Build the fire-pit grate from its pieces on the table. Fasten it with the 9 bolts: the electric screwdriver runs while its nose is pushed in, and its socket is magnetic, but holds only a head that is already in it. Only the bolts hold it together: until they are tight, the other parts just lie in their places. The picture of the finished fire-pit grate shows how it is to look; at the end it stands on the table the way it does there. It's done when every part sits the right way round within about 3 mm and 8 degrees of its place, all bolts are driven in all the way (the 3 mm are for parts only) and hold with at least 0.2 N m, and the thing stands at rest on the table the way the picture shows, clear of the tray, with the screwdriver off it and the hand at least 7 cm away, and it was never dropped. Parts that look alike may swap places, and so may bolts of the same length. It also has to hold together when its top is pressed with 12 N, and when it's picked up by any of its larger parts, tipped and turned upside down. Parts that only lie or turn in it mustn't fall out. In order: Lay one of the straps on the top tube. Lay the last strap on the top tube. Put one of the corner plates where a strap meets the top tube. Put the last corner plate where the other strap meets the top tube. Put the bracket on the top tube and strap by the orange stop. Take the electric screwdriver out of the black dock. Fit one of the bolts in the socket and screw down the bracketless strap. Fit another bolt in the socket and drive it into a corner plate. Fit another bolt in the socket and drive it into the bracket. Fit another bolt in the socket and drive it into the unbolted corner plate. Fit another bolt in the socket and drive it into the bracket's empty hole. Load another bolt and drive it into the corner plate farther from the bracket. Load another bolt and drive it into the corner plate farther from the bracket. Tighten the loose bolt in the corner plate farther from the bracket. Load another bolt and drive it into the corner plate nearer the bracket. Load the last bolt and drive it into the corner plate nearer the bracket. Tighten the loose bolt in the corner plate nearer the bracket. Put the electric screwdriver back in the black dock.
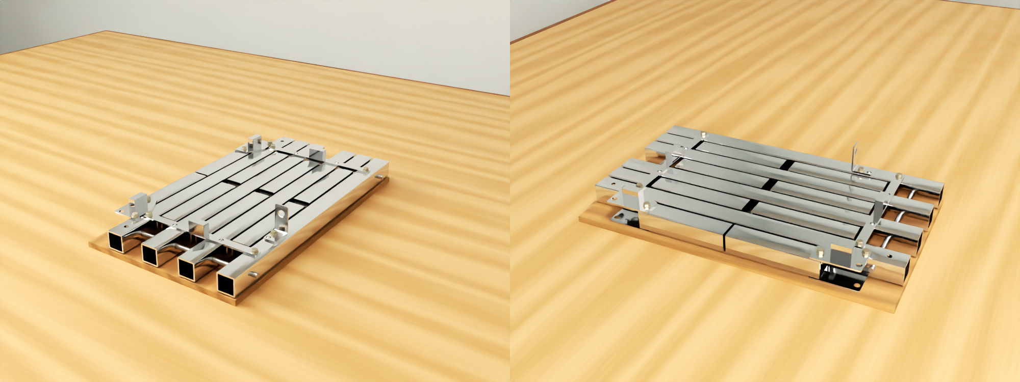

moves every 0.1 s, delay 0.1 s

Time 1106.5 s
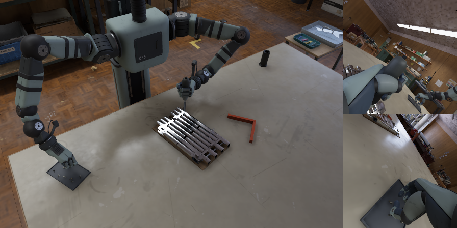C545 R404732403499600500588501453004t514527590i515552592m505536562r491534555e389629453 L509694474405489470469510594000t531446586i516472562m505473561r493476557e588669546

L502499501
L502499502
hold
L500499503
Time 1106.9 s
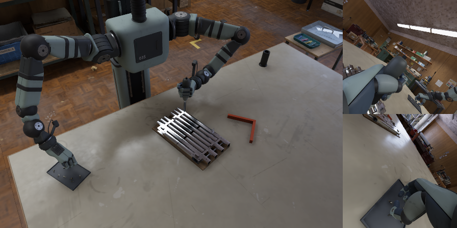C545 R404732403500600500588500453004t514527590i515552592m505536562r491534555e389629453 L509694474405489470469510594000t531446586i516472562m505473561r493476557e588669546

hold
L499499502
hold
hold
